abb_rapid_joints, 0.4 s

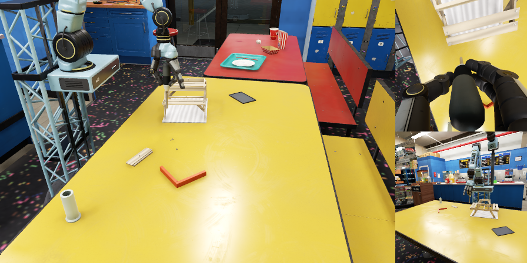R joints 3 11 4 135 -12 34 21, 489 -24 240, 0 -10 -99, 98 -18 2, 25, tips 0 -22 175, 30 17 178, 0 26 177, -30 94 176. Torso joints 511. Base. Camera 826 -1326 729, -12 86 -49, 99 14 -1
MoveAbsJ [3.4,10.6,4.1,135.4,-11.7,34.3,20.5], vmax, fine, tool0;
g_MoveTo 25.0;
Set_thumb [0.0,-22.3,175.2];
Set_index [30.3,16.8,178.2];
Set_middle [0.0,26.0,177.5];
Set_ring [-30.3,94.5,176.1];
Set_torso [510.5];
Set_base [0.0,0.0,0.0];

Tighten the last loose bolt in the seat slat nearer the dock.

MoveAbsJ [8.7,4.8,9.8,137.9,0.6,35.9,-11.5], vmax, fine, tool0;
g_MoveTo 10.5;
Set_thumb [0.0,1.9,164.2];
Set_index [30.3,-4.5,168.3];
Set_middle [0.0,5.6,170.5];
Set_ring [-30.3,94.9,175.8];
Set_base [0.0,0.1,0.0];
